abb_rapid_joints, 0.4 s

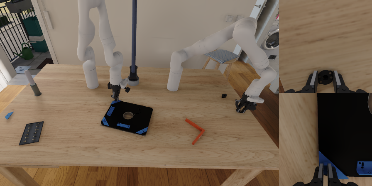R joints 41 29 -8 130 8 24 20, 264 -108 55, -4 -3 -100, 97 -26 -3, 7. L joints -42 50 30 93 -32 46 97, 316 772 25, 0 0 -100, -20 -98 0, 27. Camera 1072 28 783, -77 2 -64, 0 100 4
T_ROB_R: MoveAbsJ [40.8,28.9,-7.9,130.0,8.4,24.2,19.5], vmax, fine, tool0;
T_ROB_R: g_MoveTo 6.6;
T_ROB_L: MoveAbsJ [-41.7,49.7,30.0,93.5,-31.8,45.9,97.0], vmax, fine, tool0;
T_ROB_L: g_MoveTo 27.1;

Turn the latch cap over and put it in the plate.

T_ROB_R: MoveAbsJ [39.6,30.0,-8.9,128.5,7.8,26.1,20.7], vmax, fine, tool0;
T_ROB_R: g_MoveTo 0.0;
T_ROB_L: g_MoveTo 0.0;
